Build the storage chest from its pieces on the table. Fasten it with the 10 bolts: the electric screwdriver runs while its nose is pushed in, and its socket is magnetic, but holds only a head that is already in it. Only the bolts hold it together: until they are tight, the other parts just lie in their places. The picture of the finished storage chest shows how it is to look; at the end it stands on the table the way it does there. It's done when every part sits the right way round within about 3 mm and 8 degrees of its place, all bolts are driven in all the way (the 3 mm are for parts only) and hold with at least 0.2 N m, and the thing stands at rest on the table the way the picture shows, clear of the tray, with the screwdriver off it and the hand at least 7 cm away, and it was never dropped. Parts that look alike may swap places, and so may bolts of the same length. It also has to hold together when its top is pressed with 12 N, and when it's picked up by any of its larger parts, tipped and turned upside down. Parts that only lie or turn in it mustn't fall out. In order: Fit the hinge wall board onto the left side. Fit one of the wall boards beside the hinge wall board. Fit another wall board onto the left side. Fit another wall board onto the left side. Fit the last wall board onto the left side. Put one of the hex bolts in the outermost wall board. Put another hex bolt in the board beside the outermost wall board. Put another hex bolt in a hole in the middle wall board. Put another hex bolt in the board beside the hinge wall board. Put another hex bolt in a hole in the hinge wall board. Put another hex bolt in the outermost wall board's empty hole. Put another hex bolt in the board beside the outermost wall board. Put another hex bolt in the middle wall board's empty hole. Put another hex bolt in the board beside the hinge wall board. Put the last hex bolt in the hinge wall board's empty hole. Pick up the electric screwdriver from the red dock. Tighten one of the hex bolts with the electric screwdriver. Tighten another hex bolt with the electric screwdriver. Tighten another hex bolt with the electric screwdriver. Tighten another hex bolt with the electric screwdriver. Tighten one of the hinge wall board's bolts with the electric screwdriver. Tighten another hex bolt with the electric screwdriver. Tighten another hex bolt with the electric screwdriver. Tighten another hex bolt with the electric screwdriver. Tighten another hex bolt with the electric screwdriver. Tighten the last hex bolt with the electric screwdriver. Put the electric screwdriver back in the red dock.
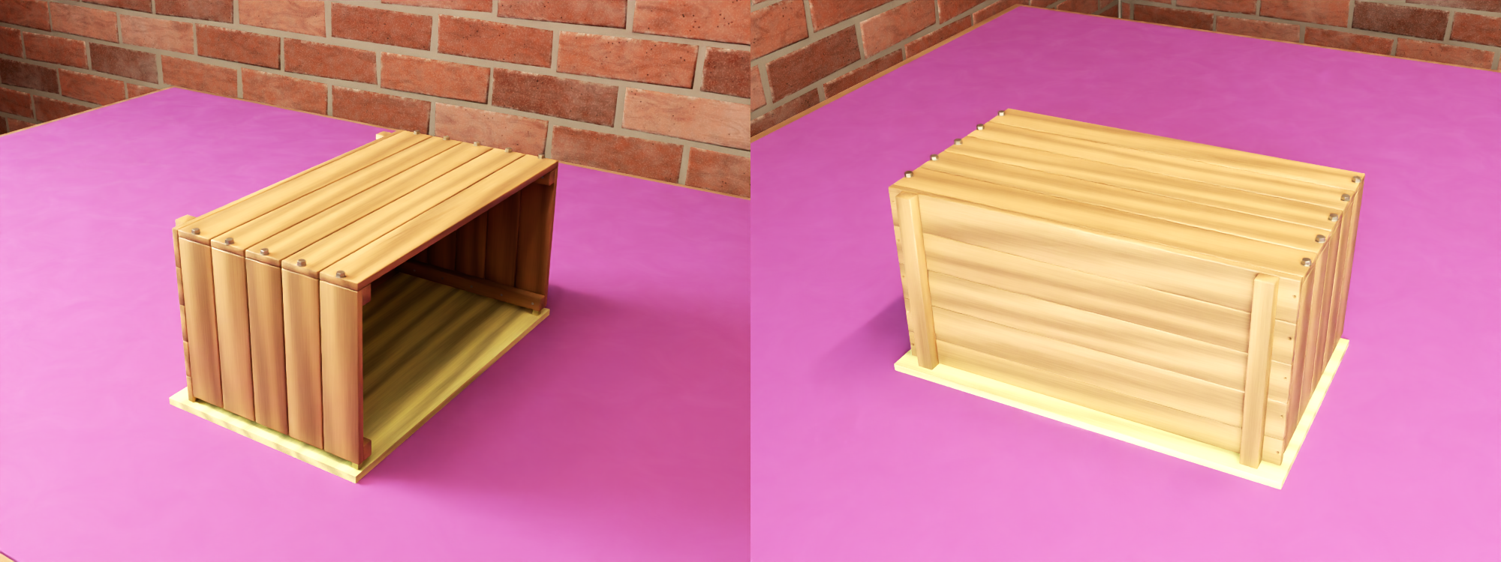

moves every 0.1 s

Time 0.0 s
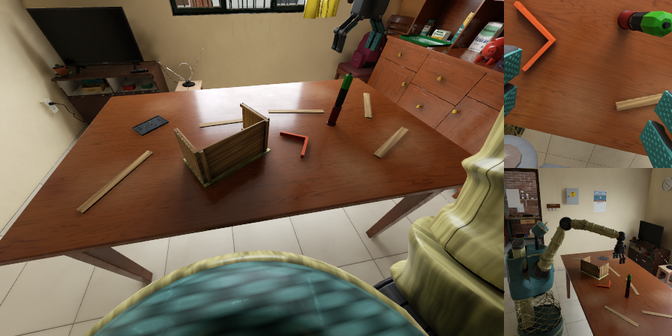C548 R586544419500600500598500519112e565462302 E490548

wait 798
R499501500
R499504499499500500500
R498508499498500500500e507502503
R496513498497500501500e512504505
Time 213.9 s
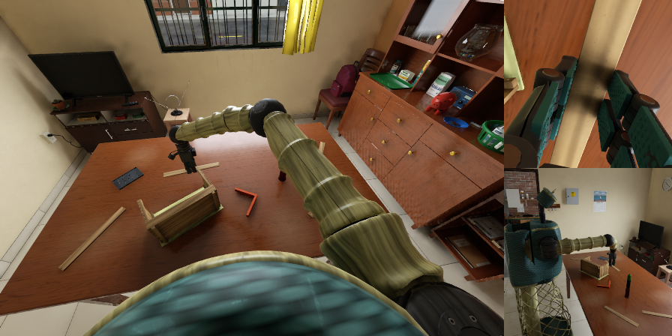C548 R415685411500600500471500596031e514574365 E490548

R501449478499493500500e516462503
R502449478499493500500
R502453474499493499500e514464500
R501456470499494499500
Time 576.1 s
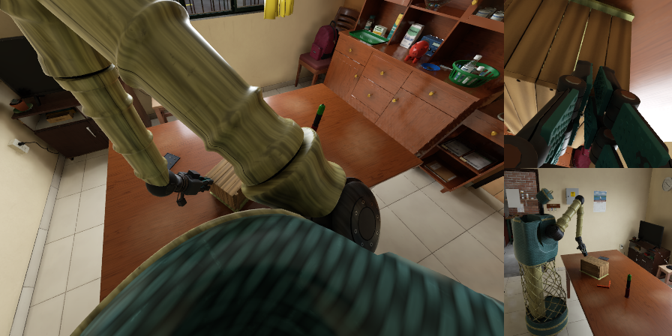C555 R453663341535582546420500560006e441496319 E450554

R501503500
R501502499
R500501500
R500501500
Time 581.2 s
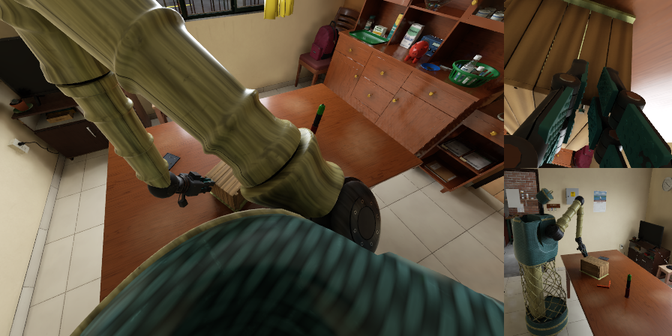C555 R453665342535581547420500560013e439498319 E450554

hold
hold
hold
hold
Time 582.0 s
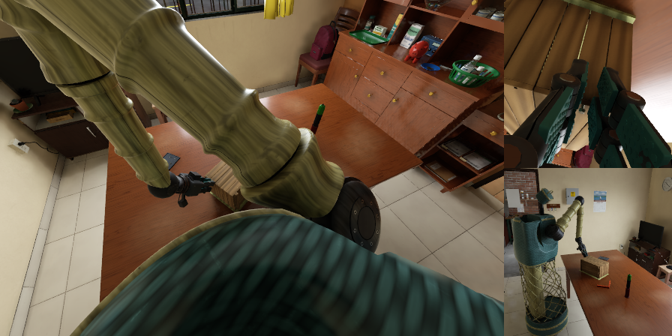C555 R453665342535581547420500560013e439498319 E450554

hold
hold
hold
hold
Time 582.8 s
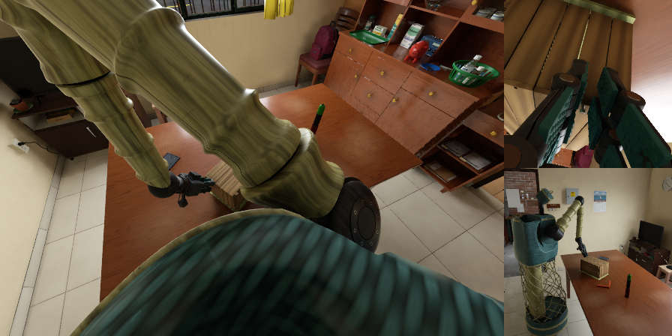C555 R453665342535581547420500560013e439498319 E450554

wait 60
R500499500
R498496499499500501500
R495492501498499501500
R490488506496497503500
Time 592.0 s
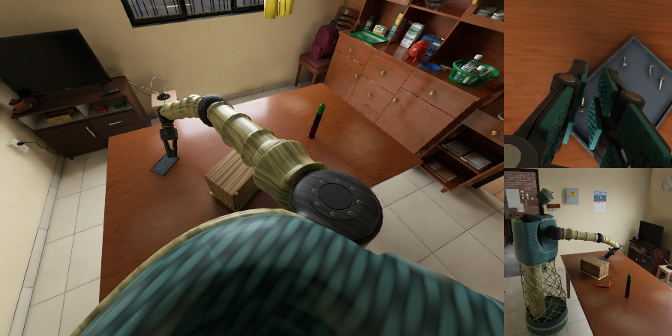C555 R386694408509571430401500486013e466600381 E450554

R498503498
R499501498
hold
hold
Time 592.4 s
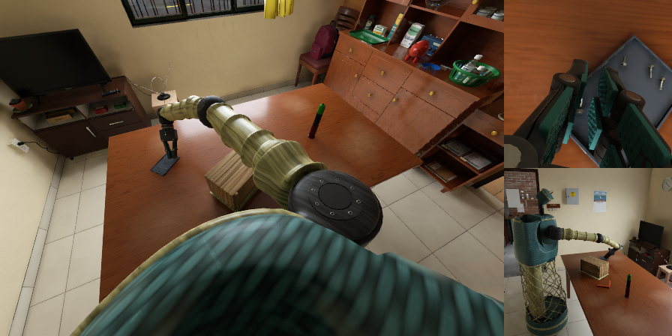C555 R386694407510571430401500486013e466601380 E450554

R500499500
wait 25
R500500498500499500500
R500502497500497500500
R500504496500496500500
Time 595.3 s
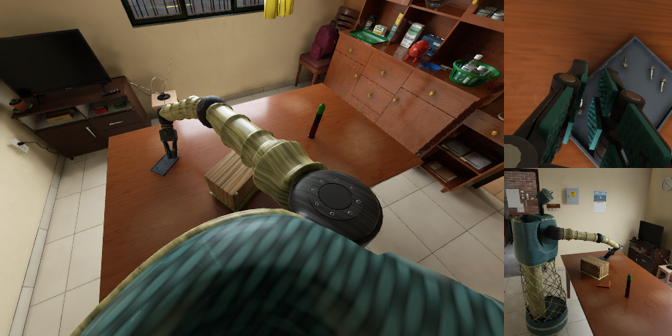C555 R386695407511571431401500484013e465601380 E450554

R500505495500497500500
R500504496
R501503499
R500502499
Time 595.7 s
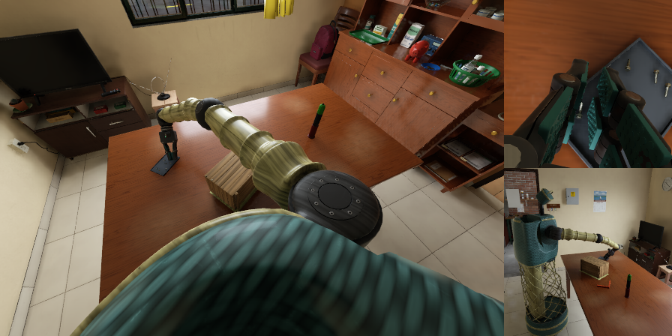C555 R386697406513571431402500481013e464603379 E450554

R500502499
hold
hold
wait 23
R500501500
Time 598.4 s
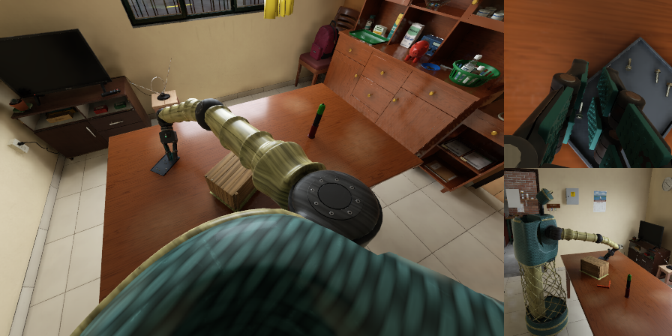C555 R386697406513571431402500481013e464603379 E450554

R500501501
R500501502
hold
hold
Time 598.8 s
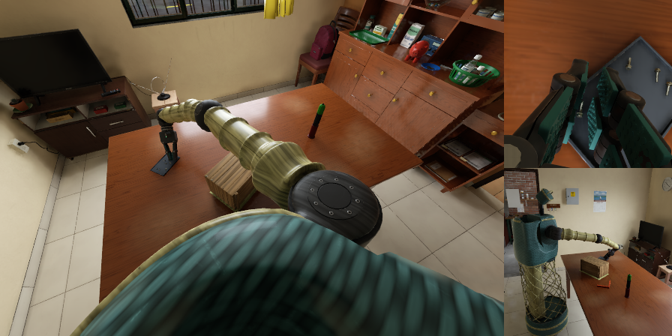C555 R386697406513571431402500481013e463604378 E450554

R500501501500499500500
hold
hold
hold
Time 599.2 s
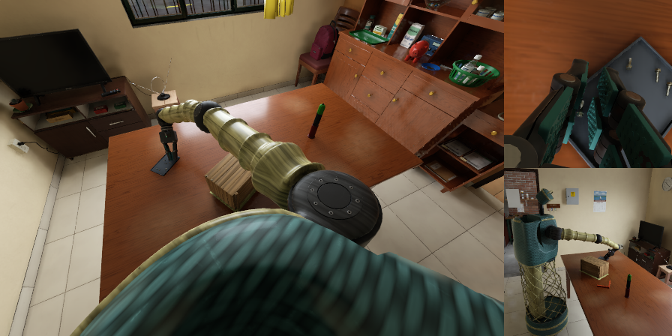C555 R386697406514571431402500481013e462604378 E450554

hold
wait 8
R500501501500500500493
R500501501500500500493
R500500500500500500491
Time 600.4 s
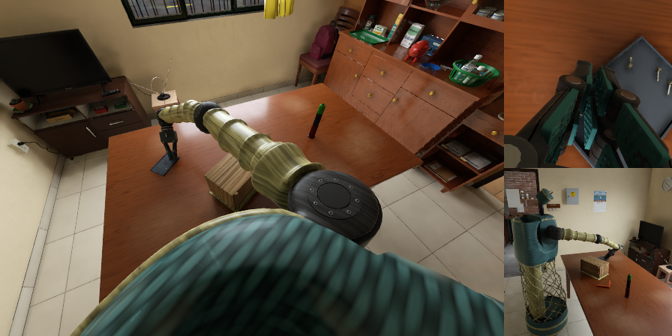C555 R386697407514571430402500481006e462605377 E450554

hold
hold
hold
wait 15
R500498499501501500500
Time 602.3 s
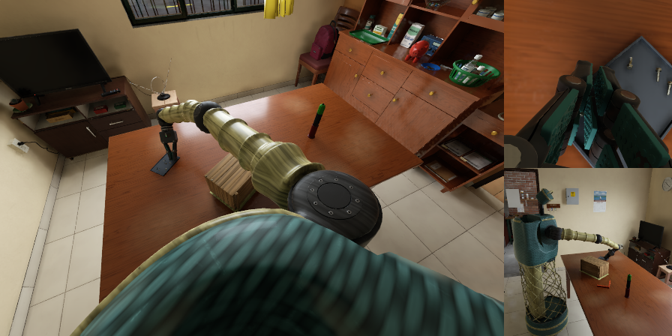C555 R386697406514571430402500481006e462605377 E450554

R500494498
R502487497503502501500
R505481493506503501500
R510472490508505501500e541448531
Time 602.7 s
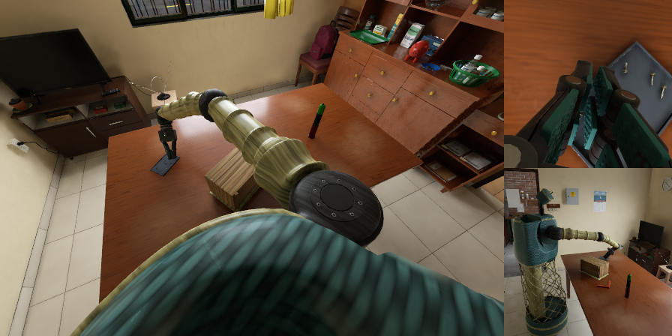C555 R387692405511574434401500483006e470593384 E450554

R514467488510506501500
R515464486512507502500
R517464481513508501500
R519464478514509501500
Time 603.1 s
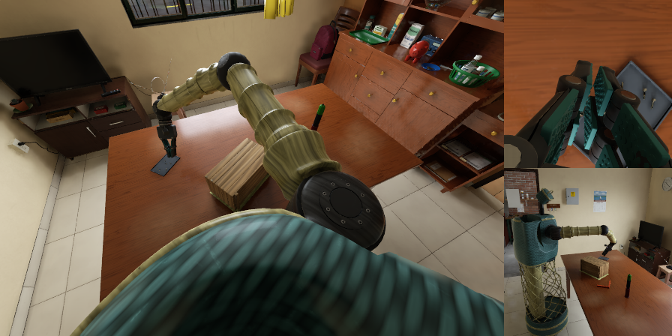C555 R393679398503585447400500494006e489569395 E450554

R520464476515509500500e539440506
R521465475515509499500
R522466474515509499500
R523469474515509498500
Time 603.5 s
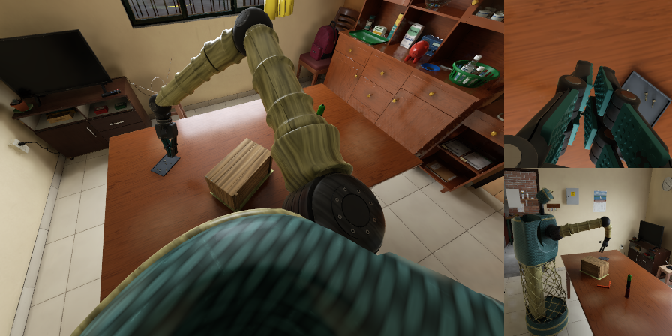C555 R402665388497594467400499508006e503543395 E450554

R524473471516509497500
R526478468516509496500e499439476
R528482467515509496500
R530486466515509496500
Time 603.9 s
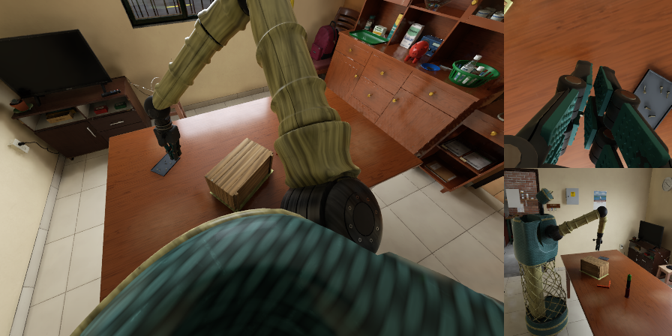C555 R414655375497599490402499522006e504517386 E450554

R532492467515509495500
R531497467515509494500e458449449
R529500467514509493500e457462452
R529502468514509493500e452469449
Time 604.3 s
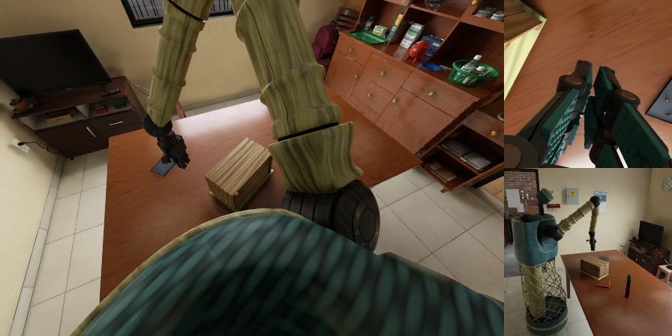C555 R428653361504599512406500535006e489494366 E450554

R531504469514509493500
R531505468514509493500e443482442
R530506467514509492500
R529507469514509492500e447501448
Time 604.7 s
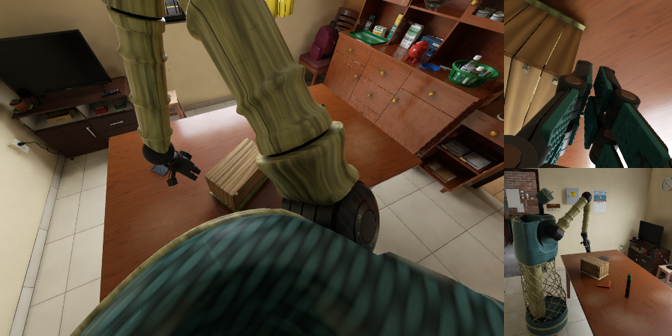C555 R441655348516594531412500547006e466486341 E450554

R529509470513509492500
R527509473511508493500e459514465
R523510477509507493500e470518483
R519511483507506494500
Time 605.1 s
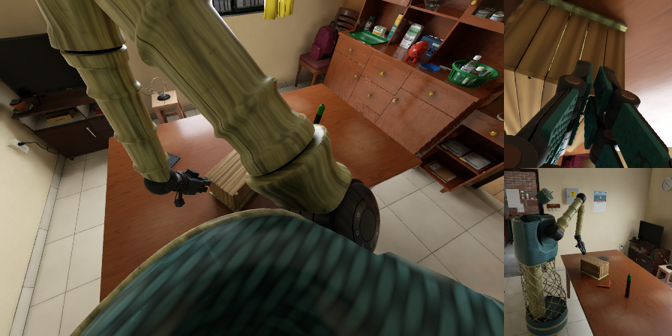C555 R453659336530585544418500557006e448491326 E450554

R513510491504504496500
R509507496502502498500
R505504499501501499500
R503502500
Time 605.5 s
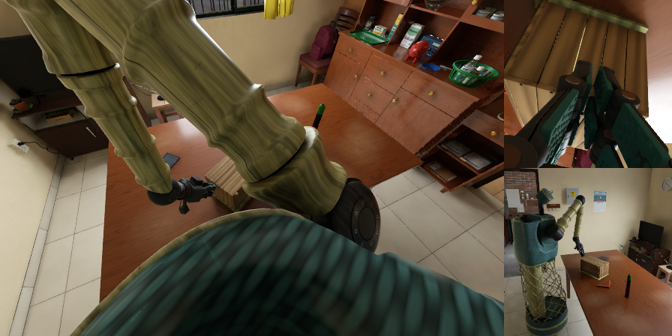C555 R457662334535581546420500560006e443496322 E450554

Re499502503
hold
hold
hold
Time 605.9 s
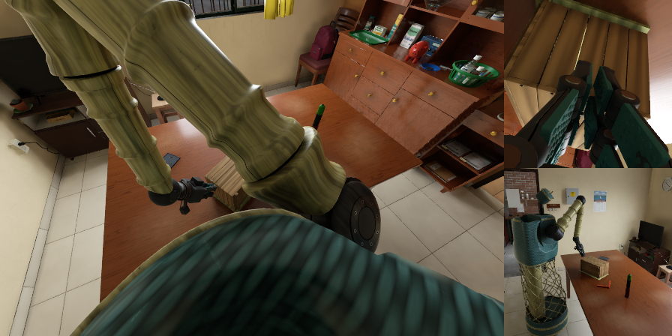C555 R458663334535581546420500560006e442497323 E450554

R500500500
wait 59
R501499501
R503500503
R505501506
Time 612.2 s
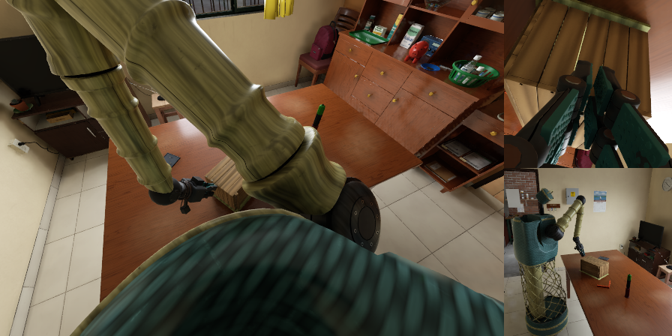C555 R458663335535581546420500560006e442497323 E450554

R505501506
R503501504
R502501502
R501502501
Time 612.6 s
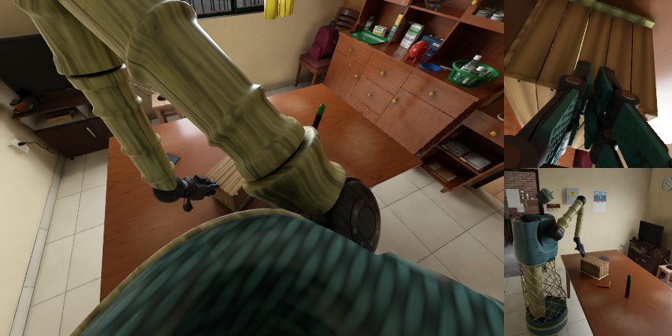C555 R460663336535581546420500560006e443497324 E450554

R500502500
R500502500
hold
hold
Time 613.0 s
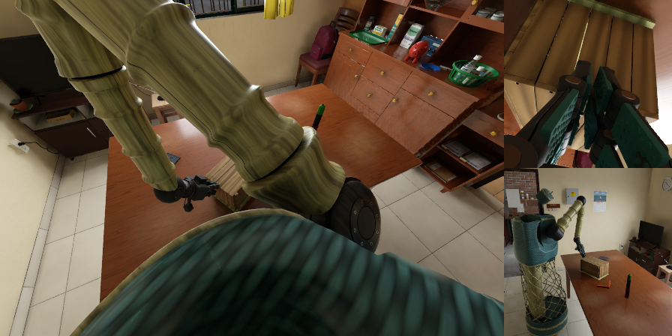C555 R460664337535581546420500560006e442498324 E450554

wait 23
R500501500
hold
hold
R501502499
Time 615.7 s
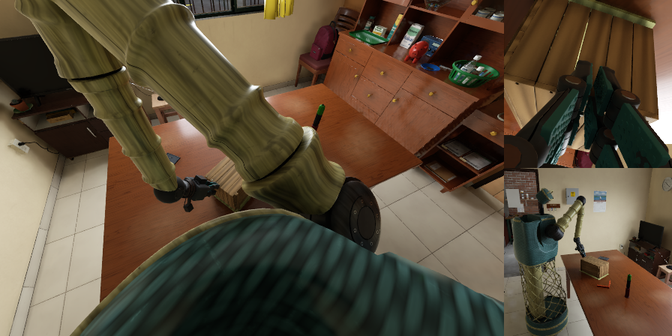C555 R460664337535581546420500560006e442498324 E450554

hold
R500503500500500500514
R500503500500500500507
hold
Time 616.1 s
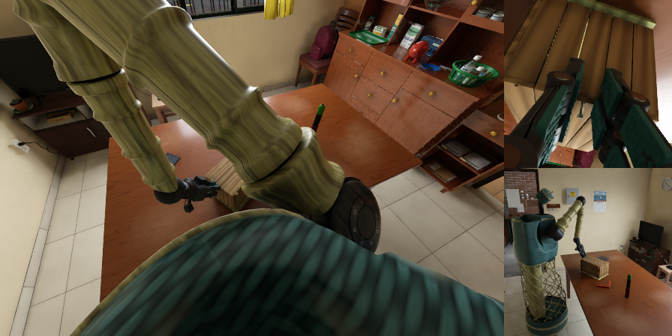C555 R460665337535581547420500560020e441499324 E450554

hold
hold
hold
hold
hold
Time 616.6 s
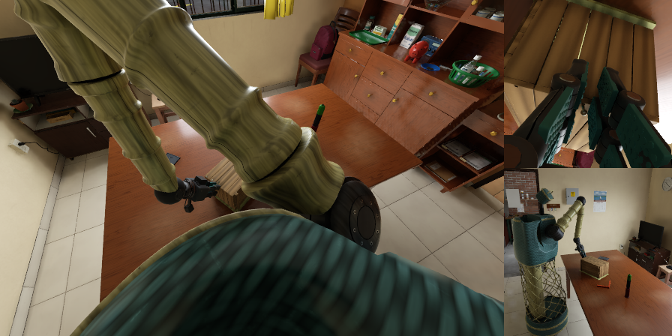C555 R460665337535581547420500560013e441499324 E450554

hold
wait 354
R500499499499500501500
R500497499e507496505
R499493498498500502500
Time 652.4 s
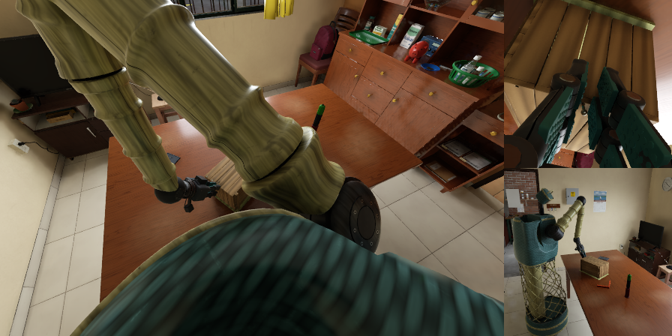C555 R460664336535582546420500560013e442498325 E450554

R499491498495499503500
R500489498492498505500
R501488499489497508500
R500489500487496510500
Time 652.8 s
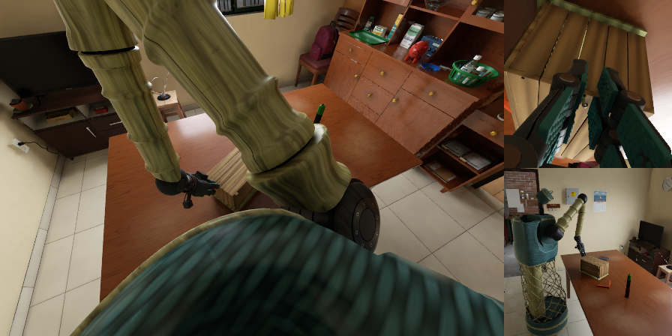C555 R460660336527589538418500558013e454490331 E450554

R501490499486496510500
R501491500485496509500e554486536
R501491502485496509500
R502493503485496510500
